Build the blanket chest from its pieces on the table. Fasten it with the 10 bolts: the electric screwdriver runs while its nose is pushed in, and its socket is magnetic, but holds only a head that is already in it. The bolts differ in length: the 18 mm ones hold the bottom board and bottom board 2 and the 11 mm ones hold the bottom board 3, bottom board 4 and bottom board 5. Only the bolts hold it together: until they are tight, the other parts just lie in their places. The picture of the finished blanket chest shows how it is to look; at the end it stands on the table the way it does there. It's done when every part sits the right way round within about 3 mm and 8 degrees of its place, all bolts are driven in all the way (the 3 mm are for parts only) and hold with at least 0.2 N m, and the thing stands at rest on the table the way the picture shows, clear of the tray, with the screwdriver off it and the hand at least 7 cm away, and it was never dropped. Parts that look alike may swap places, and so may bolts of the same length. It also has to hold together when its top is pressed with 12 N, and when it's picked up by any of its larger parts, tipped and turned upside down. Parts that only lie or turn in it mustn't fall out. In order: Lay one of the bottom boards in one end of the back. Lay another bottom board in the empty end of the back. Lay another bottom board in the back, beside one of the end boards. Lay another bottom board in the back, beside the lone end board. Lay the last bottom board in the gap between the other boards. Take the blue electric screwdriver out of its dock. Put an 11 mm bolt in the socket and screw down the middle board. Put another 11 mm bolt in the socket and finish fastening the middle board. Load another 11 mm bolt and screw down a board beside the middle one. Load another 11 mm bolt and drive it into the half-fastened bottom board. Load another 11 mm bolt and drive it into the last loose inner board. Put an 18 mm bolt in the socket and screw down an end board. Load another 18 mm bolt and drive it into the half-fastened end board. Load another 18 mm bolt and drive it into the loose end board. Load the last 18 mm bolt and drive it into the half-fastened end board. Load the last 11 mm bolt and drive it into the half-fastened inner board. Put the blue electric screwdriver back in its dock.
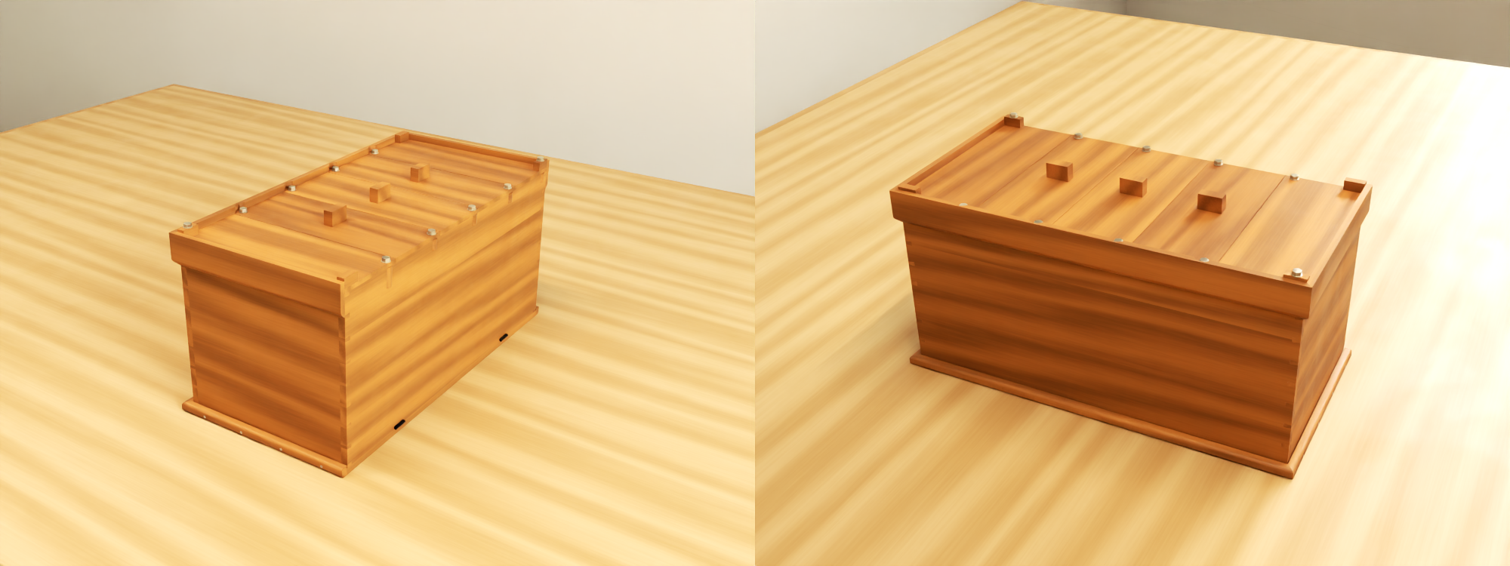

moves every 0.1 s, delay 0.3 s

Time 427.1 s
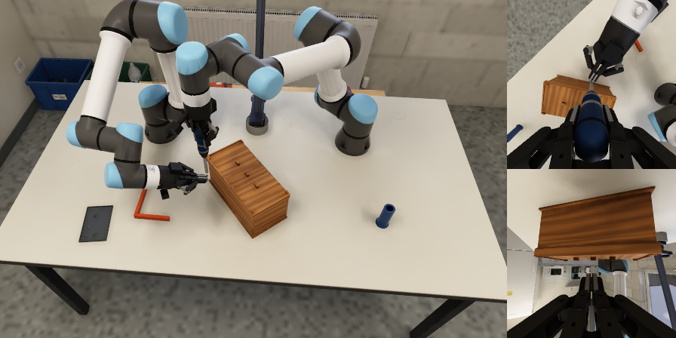C552 R458751435584545531465502594002 L462707437499600499428500569034

hold
L500501500500501500500
L500501500
hold
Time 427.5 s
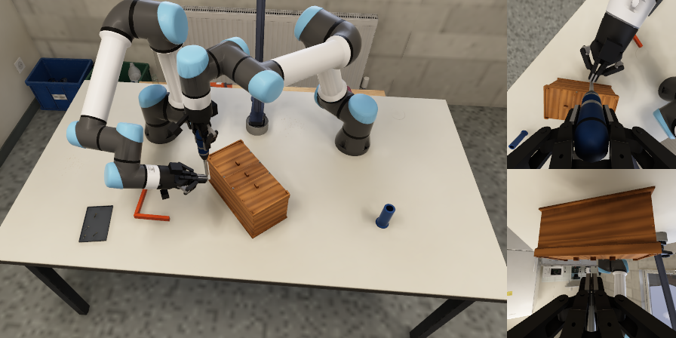C552 R458751435584545531465502594002 L462709437499600499432500573034

L500500500
L500500500
L500501501
hold
R500499499
hold
